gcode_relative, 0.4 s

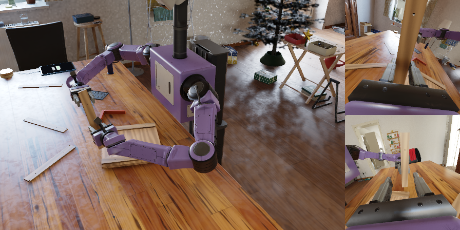R 470 -121 245, 0 100 0, 100 0 0, 57. L 472 49 204, 13 -98 -16, -98 -15 14, 36. Base. Camera 701 1264 987, -37 -77 -52, -90 44 0

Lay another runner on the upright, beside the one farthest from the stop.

T1 G91 G1 X0.3 Y39.6 Z9.1
T2 G91 G1 X-1.0 Y-27.2 Z10.1 A-5.7 B-6.2 C-5.8 S25.5
